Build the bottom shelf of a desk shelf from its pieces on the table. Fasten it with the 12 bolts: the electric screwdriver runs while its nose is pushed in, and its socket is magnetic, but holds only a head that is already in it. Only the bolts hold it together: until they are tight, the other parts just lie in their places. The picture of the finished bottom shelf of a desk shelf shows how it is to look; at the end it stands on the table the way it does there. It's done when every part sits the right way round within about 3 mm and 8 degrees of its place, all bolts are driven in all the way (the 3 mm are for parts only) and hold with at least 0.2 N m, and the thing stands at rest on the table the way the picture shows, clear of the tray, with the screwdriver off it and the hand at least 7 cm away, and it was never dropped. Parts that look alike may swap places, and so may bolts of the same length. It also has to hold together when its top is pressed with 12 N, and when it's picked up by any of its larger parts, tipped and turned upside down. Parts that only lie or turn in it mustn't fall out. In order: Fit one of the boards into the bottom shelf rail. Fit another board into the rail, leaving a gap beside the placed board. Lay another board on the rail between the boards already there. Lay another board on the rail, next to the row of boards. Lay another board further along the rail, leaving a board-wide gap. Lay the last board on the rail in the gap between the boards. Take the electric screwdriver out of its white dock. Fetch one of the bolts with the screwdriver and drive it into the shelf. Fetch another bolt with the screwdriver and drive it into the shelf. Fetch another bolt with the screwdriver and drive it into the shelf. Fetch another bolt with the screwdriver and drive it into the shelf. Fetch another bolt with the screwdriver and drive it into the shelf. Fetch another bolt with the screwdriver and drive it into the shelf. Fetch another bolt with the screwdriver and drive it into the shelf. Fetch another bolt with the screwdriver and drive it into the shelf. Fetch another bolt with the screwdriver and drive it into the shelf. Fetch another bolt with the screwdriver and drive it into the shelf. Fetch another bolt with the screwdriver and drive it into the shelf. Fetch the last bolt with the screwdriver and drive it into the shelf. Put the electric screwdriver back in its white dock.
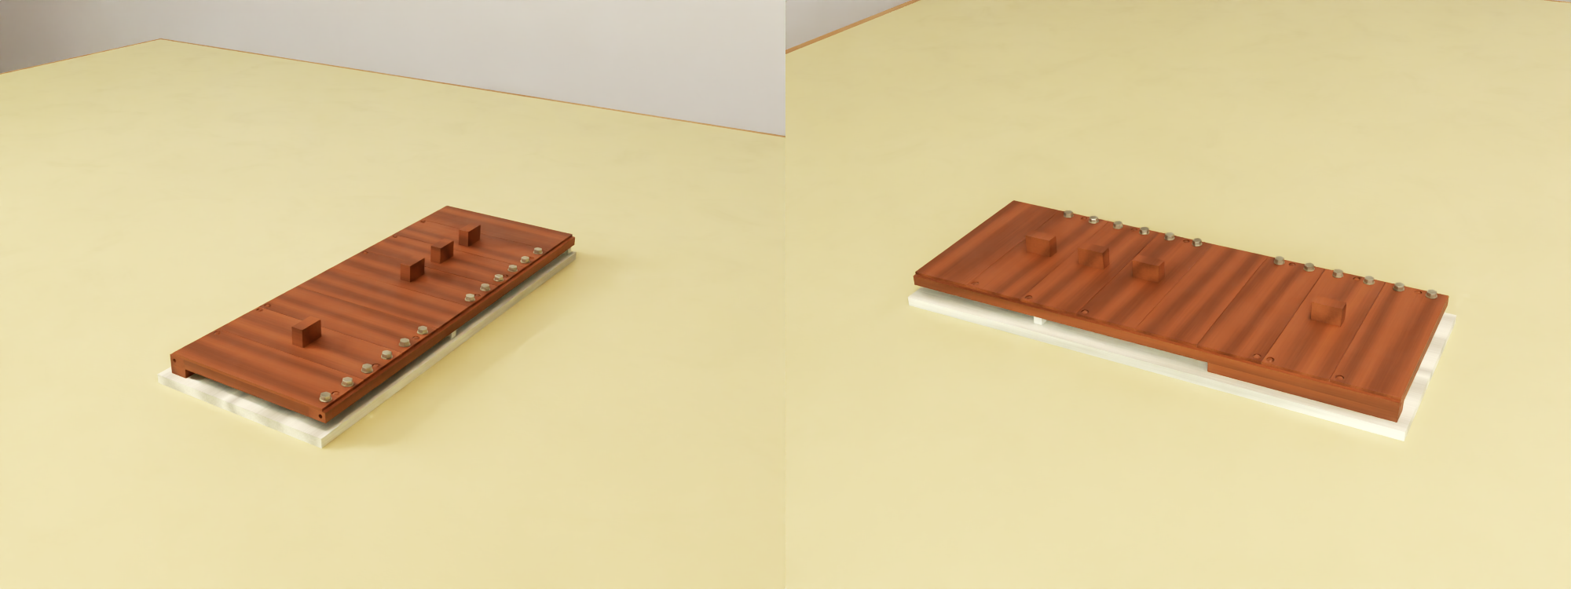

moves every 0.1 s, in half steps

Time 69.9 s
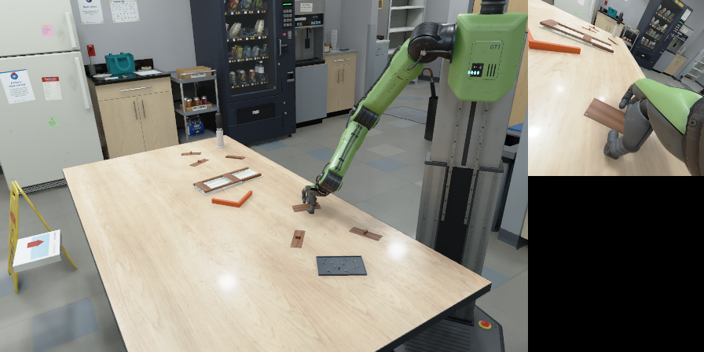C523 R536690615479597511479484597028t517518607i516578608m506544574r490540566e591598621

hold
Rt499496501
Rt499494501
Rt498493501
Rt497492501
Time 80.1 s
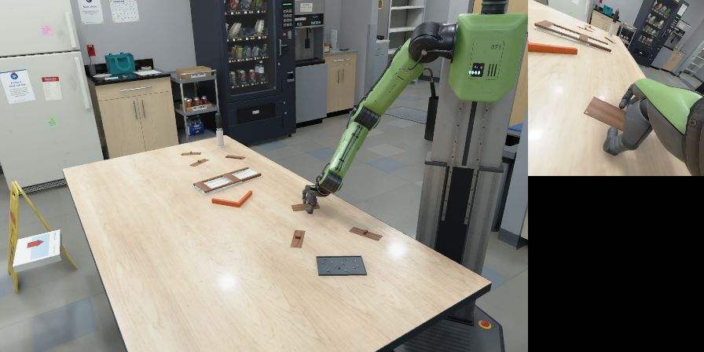C523 R535691615476597510483485597023t519522606i516578607m506543574r490540566e591598620

R493504511t498499499i500496499m500500497r500500497
Rt498499500i501496499
Rt498499501i501496499m500500497r500500497
Rt498500501m500500497r500500497
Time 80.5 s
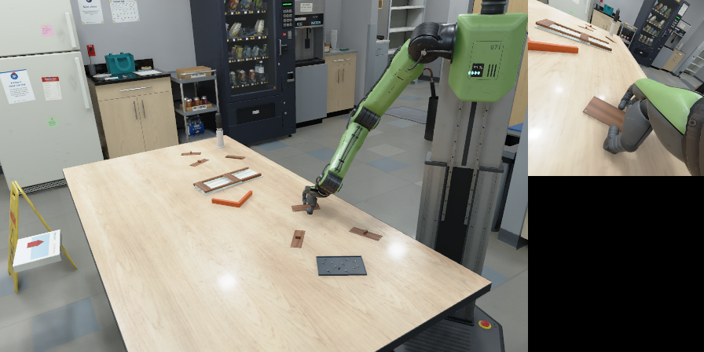C523 R535691614477597510483485597020t518523604i517573606m506543571r490540562e591598620

R494500515t498502501i500496500m500500497r500500497
Rm500500497r500500497
Rm500500497
Rt499503501m500500497r500501498
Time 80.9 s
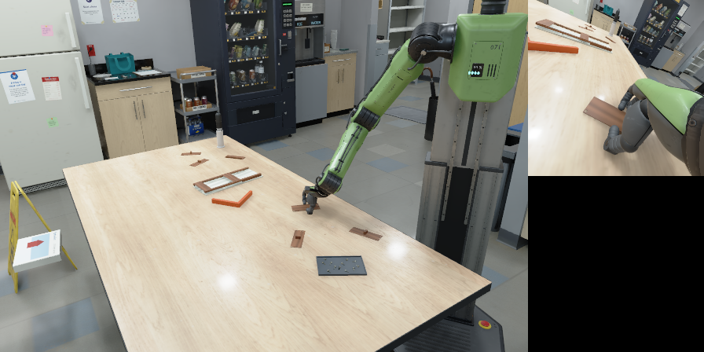C523 R535691614477597511483485597020t518523604i517572607m506543567r490540559e591598619

Rm500501498
R495498514m500501498r500501499
R495496514503500500500i500497500r500501499
R495496514
R496494511
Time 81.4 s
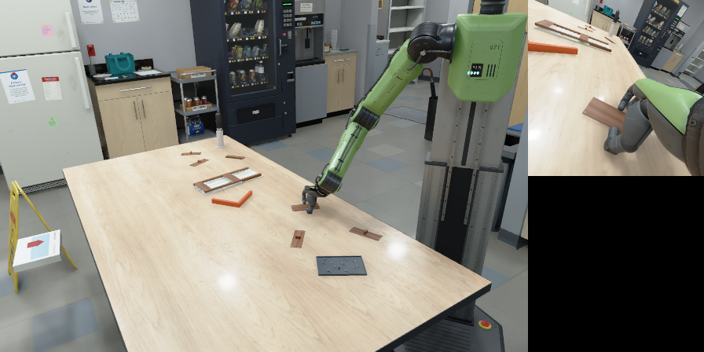C523 R535691615477597511483485597020t517523605i517572607m506544564r490542557e591598620

Rt500504500i501497499
R499494506501500502500
R500490503500498503500t500504499i500497499
R500486500500498503500
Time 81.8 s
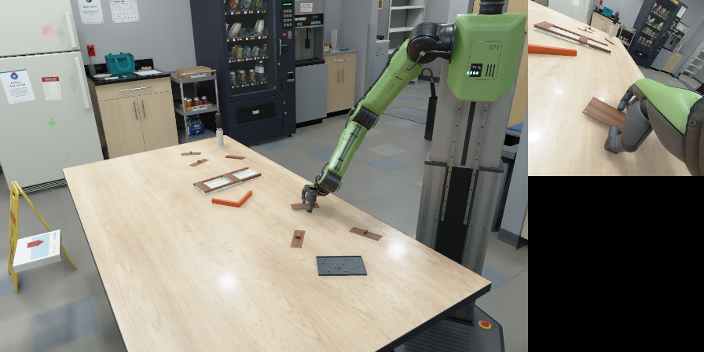C523 R535690616476596512483484597019t517524606i517571607m506544564r490542557e591597622

R501482502501498504500
R500478500499498506500
R500472500499498506500t500498501i500500501m500499506r500499505
R500472500499498506500m500500506
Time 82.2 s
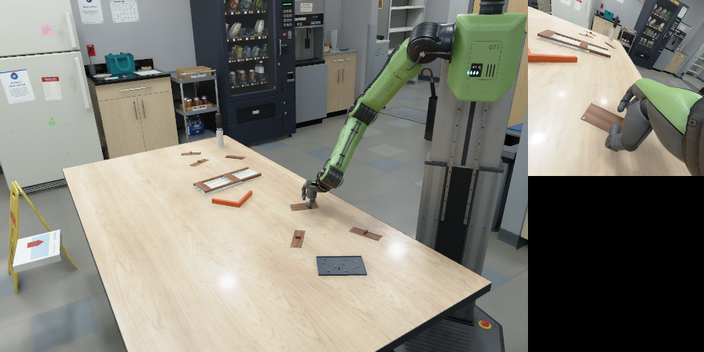C523 R534685616472596511482484597015t517526605i517569607m506544565r490542558e591595626

R500506500499500498500m500500506r500499506
Rm500500506r500499505
hold
R500498500
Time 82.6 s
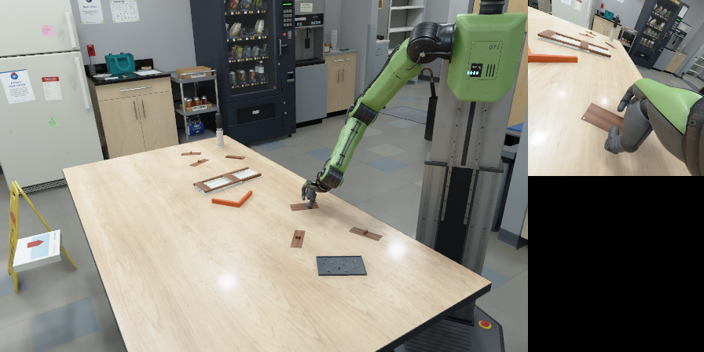C523 R534686616473596511482484597018t517524606i517570608m506544573r490540565e591595625

hold
hold
hold
Rt500498500i500502500
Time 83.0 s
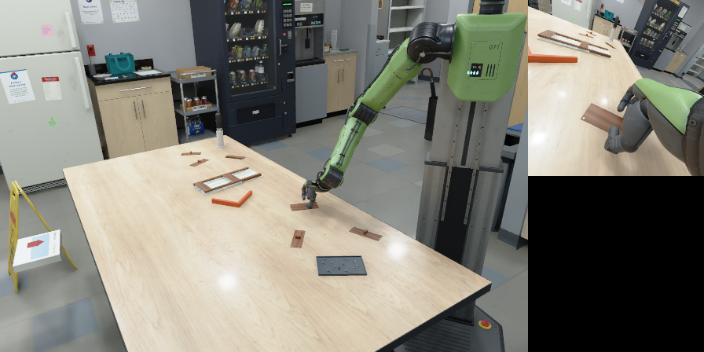C523 R534686616473596511482484597018t517524606i517570608m506544575r490540566e591595625

R500486500500500503500t499492501i499508500
R501470502501498507500
R501472502
hold
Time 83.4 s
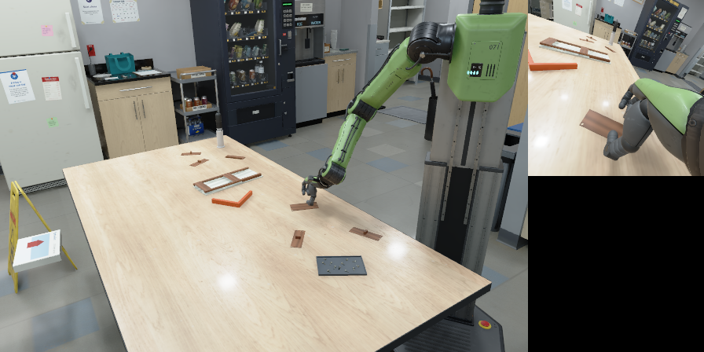C523 R535681617470595511481483597030t516516607i516578608m506544575r490540566e590592629

hold
hold
hold
R500498500
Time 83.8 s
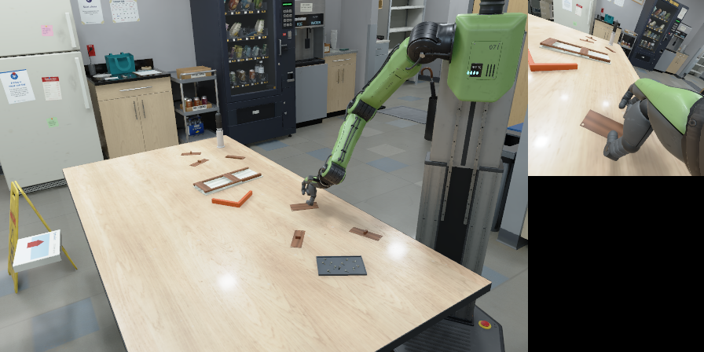C523 R534681617470595511481483597030t516516607i516578608m506544575r490540566e590592629

hold
hold
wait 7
R500496500
R500490500501498502500
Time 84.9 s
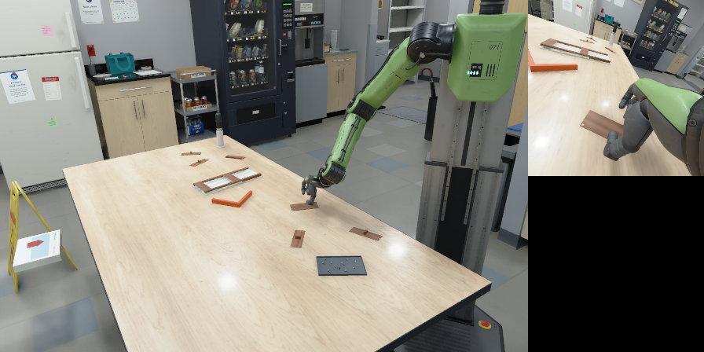C523 R534681616469595511481483597030t516516607i516578608m506544575r490540566e590592629

R498488501
R495494504500500503500
R494500505500502503500
R494504505500502503500
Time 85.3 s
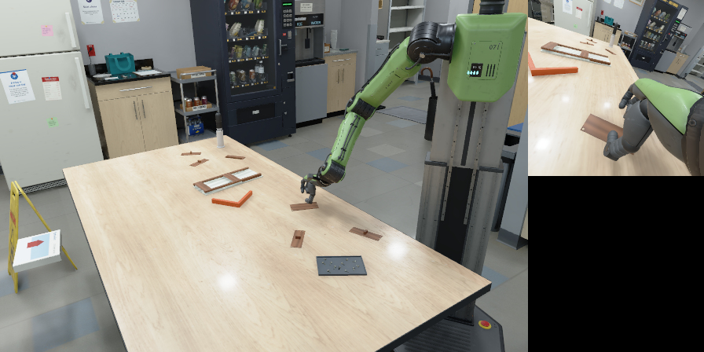C523 R533680617468594511482482597030t516516607i516578608m506544575r490540566e589591630

R497504502498502501500
hold
hold
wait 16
R500508500
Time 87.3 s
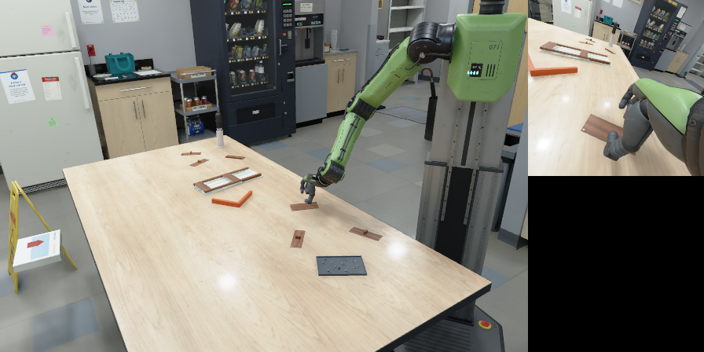C523 R533680617467594511482483597030t516516607i516578608m506544575r490540566e589591629

R500530500501504494500
R502546499501504489500
R500540497500504490500
R499526498501502494500
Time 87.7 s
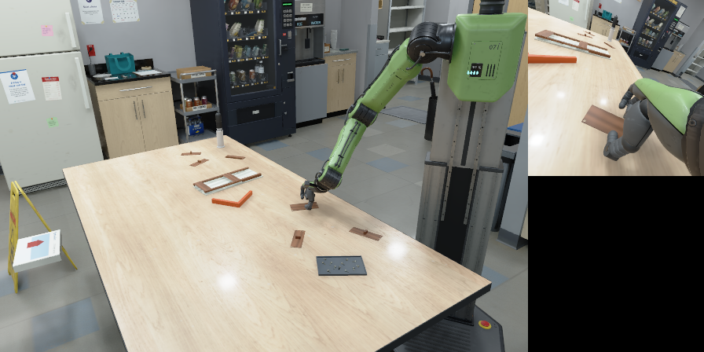C523 R533688617473596512484484597030t516516607i516578608m506544575r490540566e590596623

R500516500500502497500
R500512500500502497500
R500508500
R502506499
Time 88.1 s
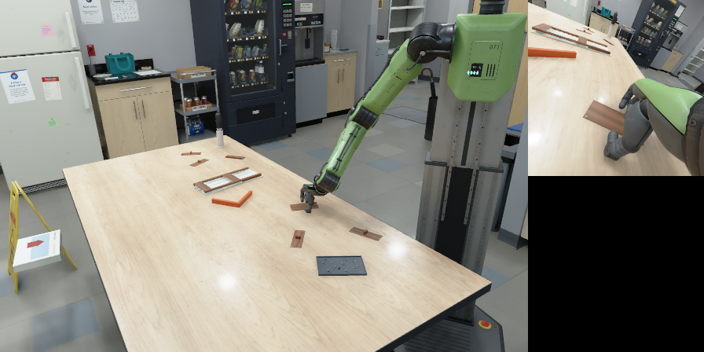C523 R533690617475596512484484597030t516516607i516578608m506544575r490540566e590598620

R500506500
R498506501502500499500t499498500
Rt498496501
R496504505502500499500t498495501
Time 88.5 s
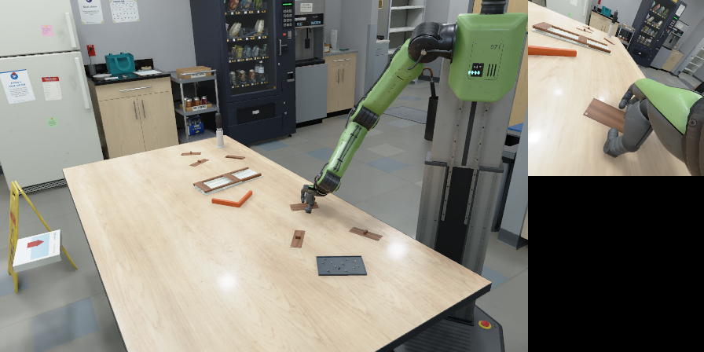C523 R534691617475596512484484598026t517519606i516578608m506544575r490540566e590598620

Rt498493501
Rt497492501
Rt497491501
Rt497490501
Rt496488501
Rt496487501
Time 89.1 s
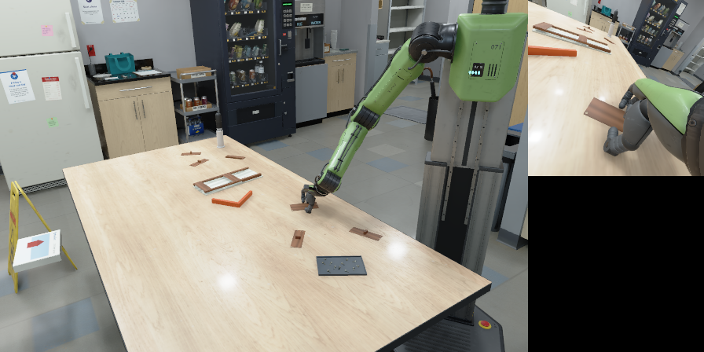C523 R534691616475596511484485598025t518521607i516578608m506544575r490540566e590598620

Rt495486501
Rt497494500
R495506509t498498499i500497499m500500498r500500498
Rt498498499m500500497r500500497
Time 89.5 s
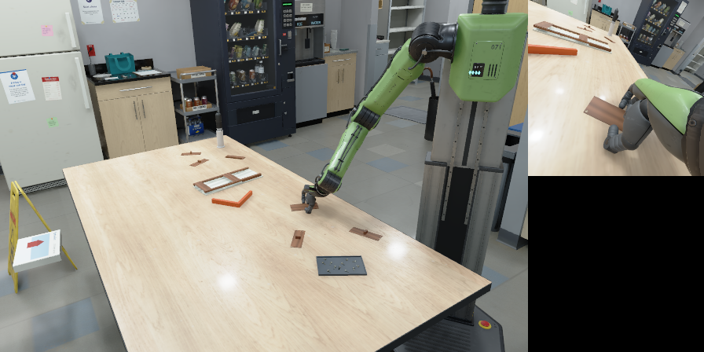C523 R534691615475596510484486598020t519525605i516576607m506544574r490540565e590598620

Rt498498500i501496499m500500497r500500497
Rt498498501i501496499m500500497r500500497
Rt498500502i500495500m500500497r500500497
Ri500496500m500500497r500500497
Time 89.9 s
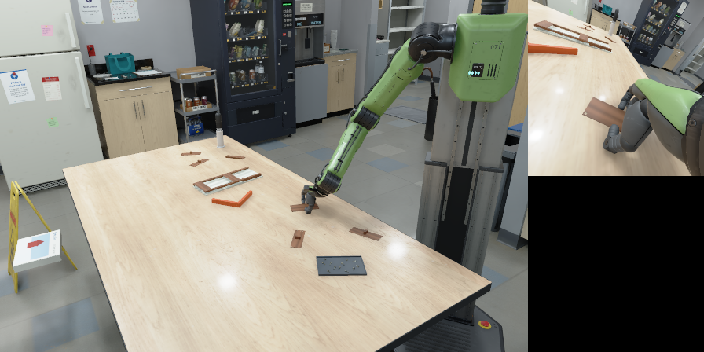C523 R534691615475596510484486598019t518524604i517572607m506544570r490540561e590598619

Rt498502502m500500497r500500497
Ri500497499m500500497r500501498
R494498515m500500497
R494496515r500501499
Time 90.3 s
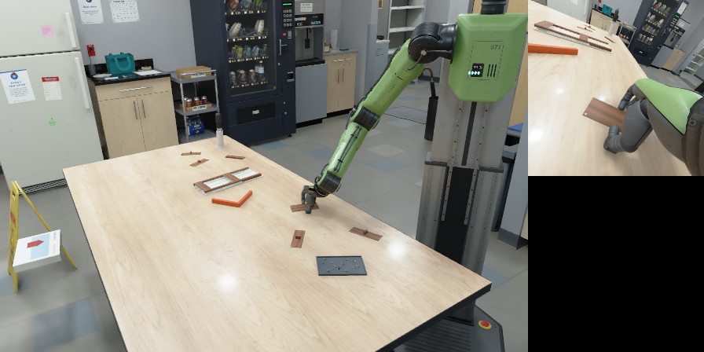C523 R534691615475596510484485598019t518524604i517572607m506544566r490541558e590598619

Rm500501498r500501499
R495494514
R497494512503500500500t500503501
R497492512i500497500
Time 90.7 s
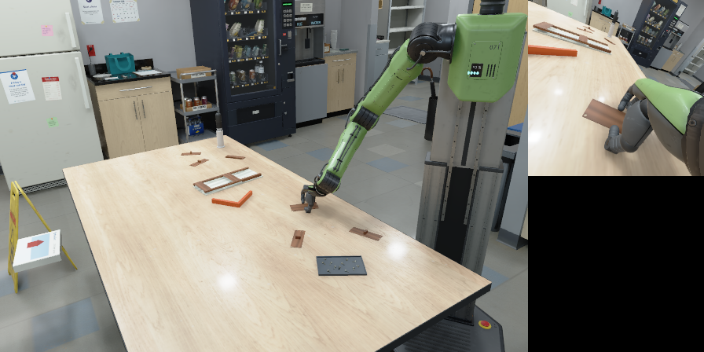C523 R533691617475596511484484597018t517524606i517571607m506545564r490542558e590598620

R498490507501500502500t500504500
R500484503501500504500i500497500
R501480502499498506500t500497501i500502501m500499509r500498508
R500500500500500500500
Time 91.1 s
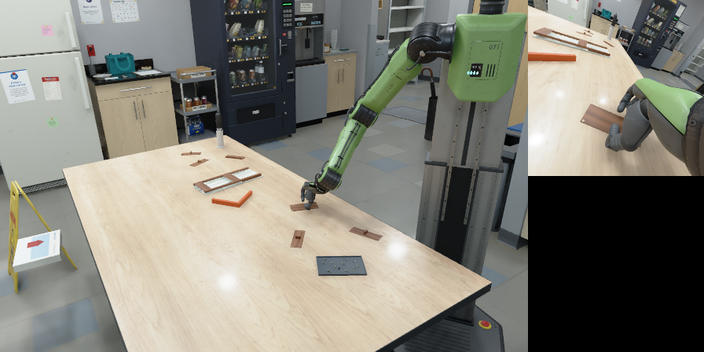C523 R533688618473596511484484597015t517526606i517569607m506544569r490540562e590596623

Rm500499508r500499506
Rm500500503r500500502
hold
hold
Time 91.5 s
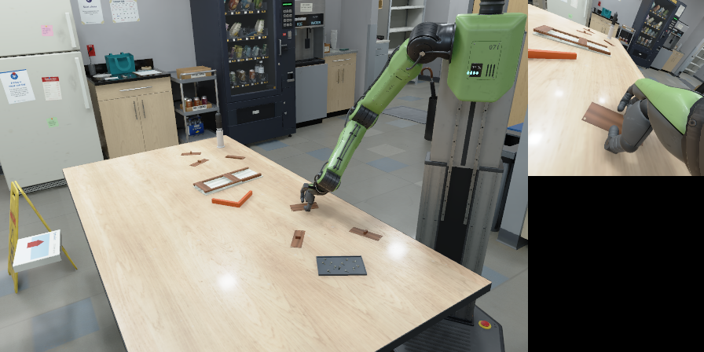C523 R533689617474596512484484597018t517524607i517570608m506543574r490540566e590597622

hold
hold
hold
R500490500500498503500t499494500i499506500
R501462502499496508500t498492501i499508500
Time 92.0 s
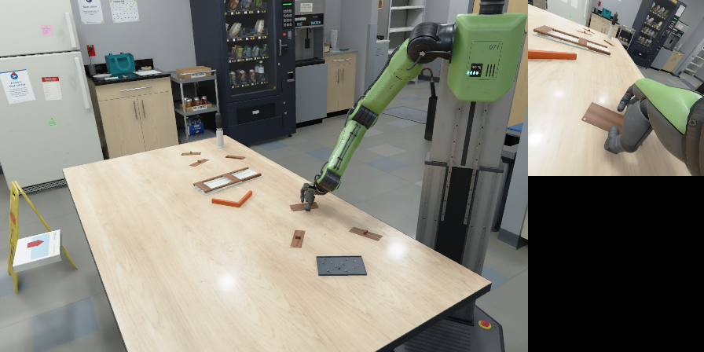C523 R533689617474596511484484597020t517522607i517572608m506543574r490540566e590596622

R501448502499494511500
R503466500
R502488499500500503500t500499500
hold
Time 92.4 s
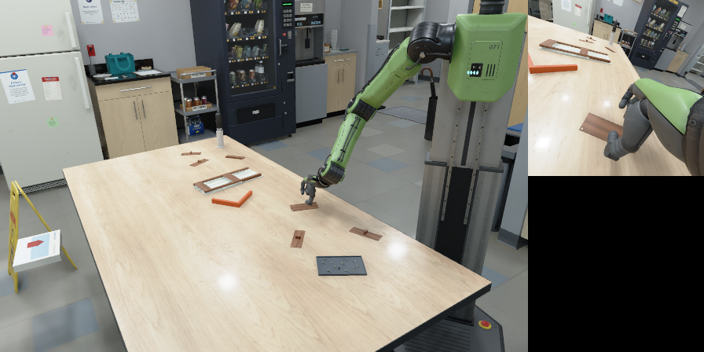C523 R533681617468594510482484597030t515516607i516578608m506543574r490540566e590592629

hold
hold
hold
R500500500
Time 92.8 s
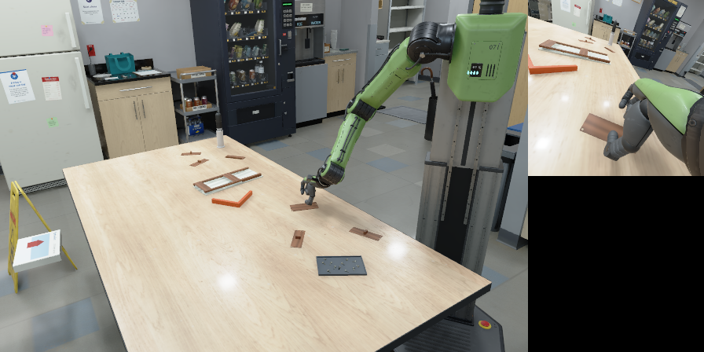C523 R533681617468594510483483597030t516516607i516578608m506543574r490540566e590592629

hold
hold
hold
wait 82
R500500500
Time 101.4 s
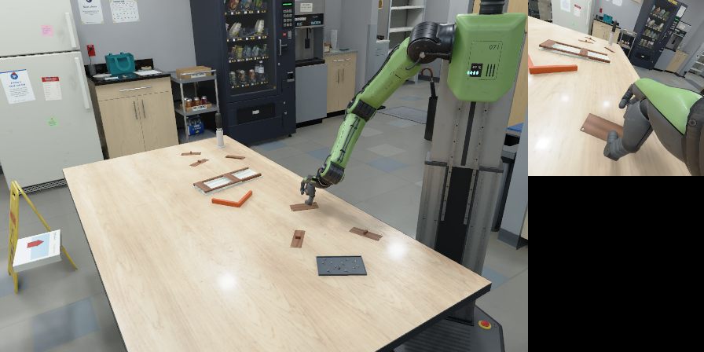C523 R533681617468594510483483597030t516516607i516578608m506543574r490540566e590592628

R499512498501498494500
R498530497501498489500
R499536496501500489500
R499530496501502492500
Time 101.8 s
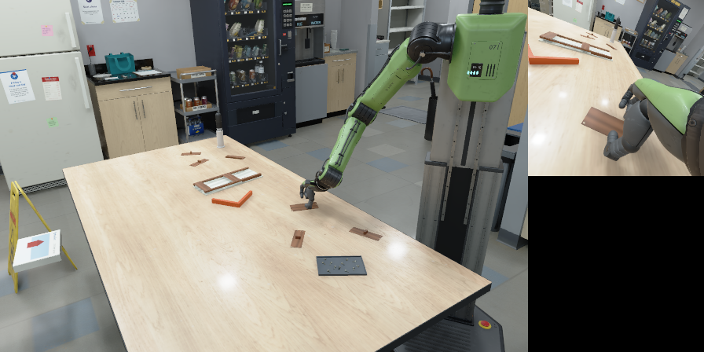C523 R533686617473596511481483597030t516516607i516578608m506543574r490540566e590595624

R502520499501502494500
R500514500
R500510503
hold
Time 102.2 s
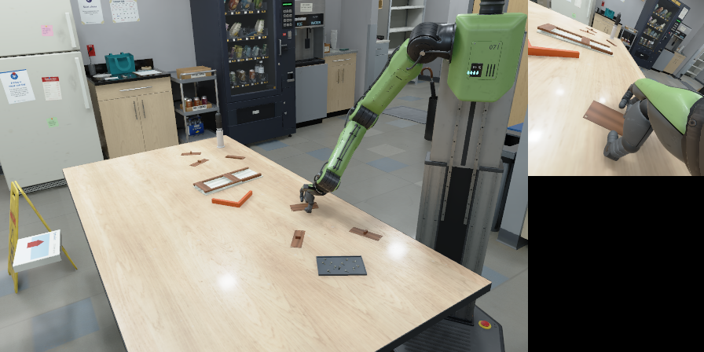C523 R533690617476596512482484597030t516516607i516578608m506543574r490540566e590597621

R500504500502500499500
hold
Rt500499500
R500502500500500500500
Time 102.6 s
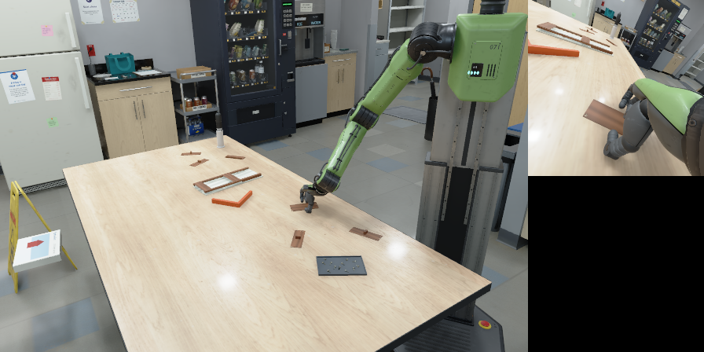C523 R533690617477597512481484597028t516518607i516578608m506543574r490540566e590597620

hold
Rt500497500
Rt499496501
hold
Rt499495501
Rt498494500
Rt498493500
hold
Rt498492500
Rt497491500
hold
Rt497490500
Rt497489500
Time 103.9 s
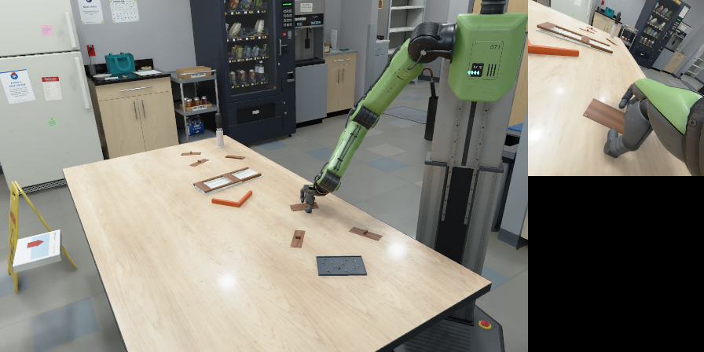C523 R534690616476597511482485597027t517519607i516578608m506543574r490540566e590598620

hold
R496502505t496488499
Rt496487499
Rt496486499
Rt495485499
Rt495484498
hold
Rt494482498
Rt494481497
hold
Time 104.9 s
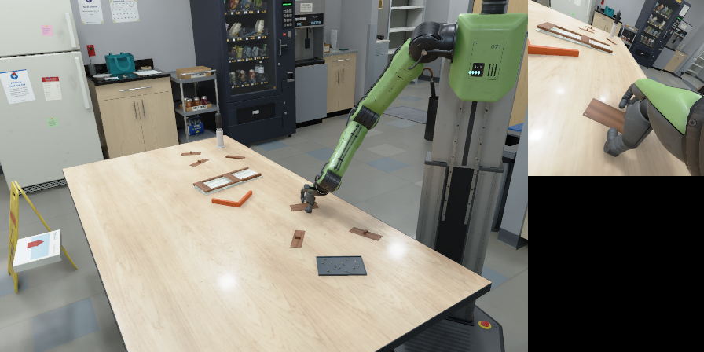C523 R534690616476596510482485597026t518520608i516578608m506543574r490540566e590598620

Rt494482497
hold
R494504499500500500500t493483496
hold
Rt493482497
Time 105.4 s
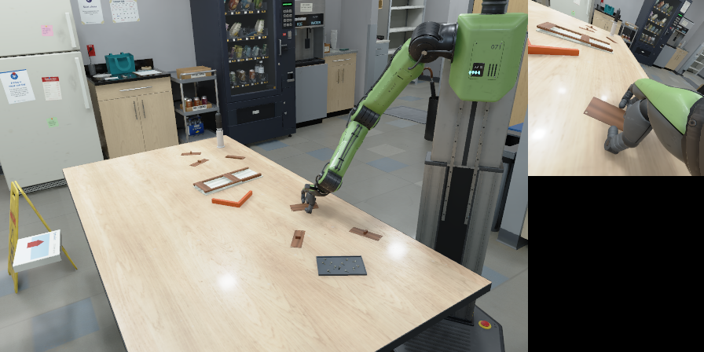C523 R534691615475596508482487598022t518523608i516578608m506543574r490540566e591598621

Rt493481497
hold
Rt494482497
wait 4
Rt495483498
hold
R494502505503500498500
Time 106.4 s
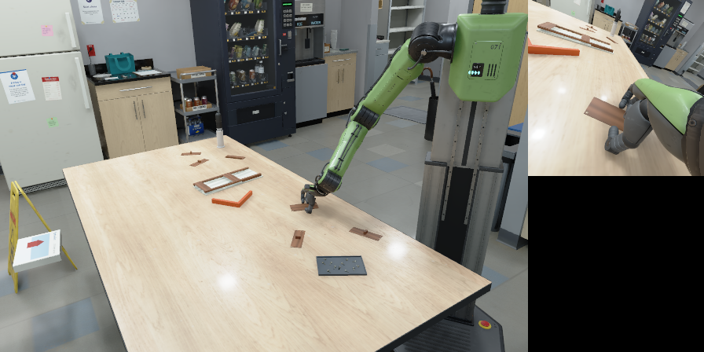C523 R534691615475596509482486597023t517523607i516578608m506543574r490540566e590598621

hold
hold
hold
Rt496484498
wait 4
Rt497483499
hold
hold
Rt498490499i500497500
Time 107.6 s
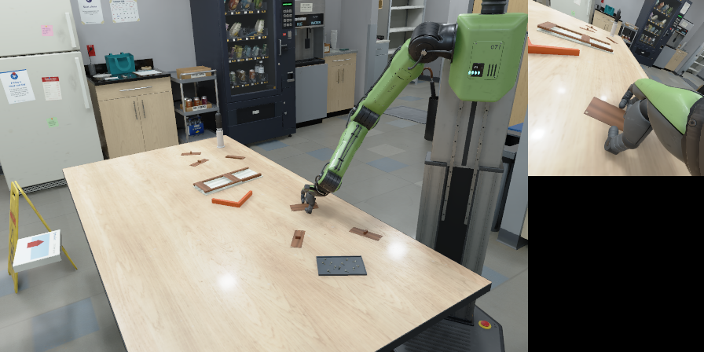C523 R534691615475596509482486597023t517523607i516578608m506543574r490540566e590598620

Rt498493500i500498500
Rt498496500i500496499m500500498r500501498
Rt499498500i501496499m500500497r500500497
Rt499497500m500500497r500500497
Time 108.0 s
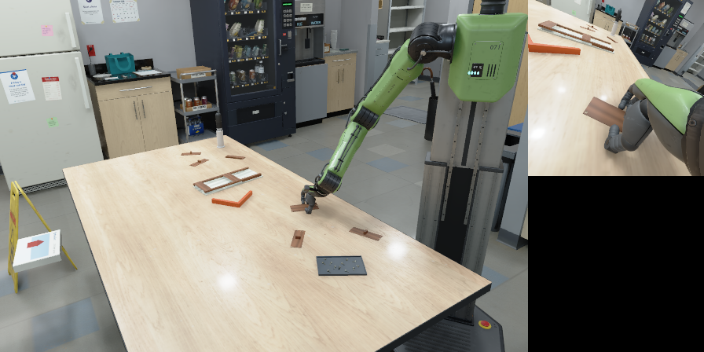C523 R534691615476597509482486597019t517524605i517574607m506544572r490540563e591598620

Rt499498501i500497500m500500497r500500497
Rm500500497r500500497
R495498506t499501501i500496500m500500497r500500497
R496500508t500502501m500500497r500501497
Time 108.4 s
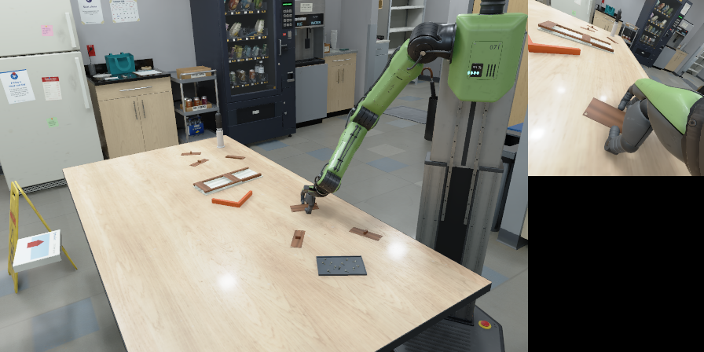C523 R533691615476597509482486597019t517523605i517572607m506544568r490540560e590598620

Ri500496499m500500497
Rt500503501m500500497
R496500505m500501498r499501499
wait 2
Ri500496500
